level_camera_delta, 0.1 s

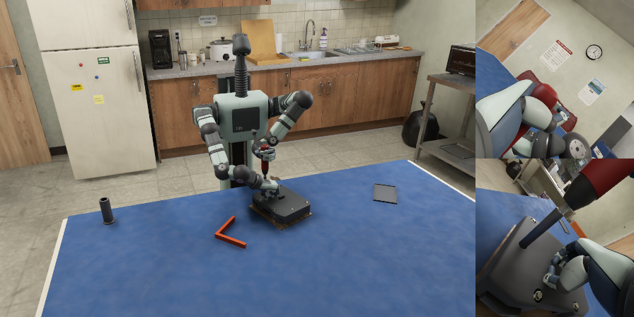R 123 795 1225, 23 97 6, 94 -24 26, 0, tips 15 30 91, 16 49 92, 5 37 62, -8 34 55. L 75 600 1244, -49 -22 -84, -87 13 48, 0, tips 16 -23 102, 16 -30 99, 5 -38 69, -9 -34 66. Base. Camera 1615, -1 44 90, 100 3 0

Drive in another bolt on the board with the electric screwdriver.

R500502500500500500501t500499501i500500500m500500499r500500500 L500503500499500499501t500479493i505520483m501502492r500501490 B500500500
